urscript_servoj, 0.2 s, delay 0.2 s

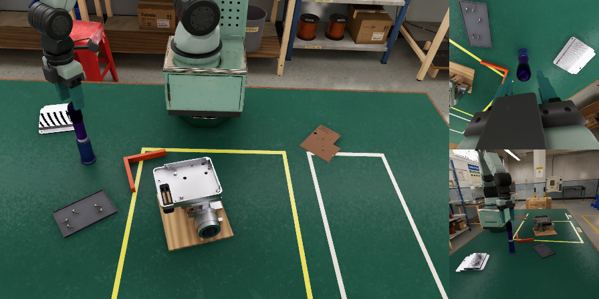R joints 71 27 23 119 -17 36 2, 254 -358 230, 2 -1 -100, -63 -78 0, 52. Camera 1090 14 869, -72 4 -70, 1 100 5
servoj([1.2380, 0.4726, 0.3968, 2.0733, -0.2978, 0.6312, 0.0356])
rq_move(114)

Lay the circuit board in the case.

servoj([1.2761, 0.4520, 0.4458, 2.0596, -0.3001, 0.6769, 0.0395])
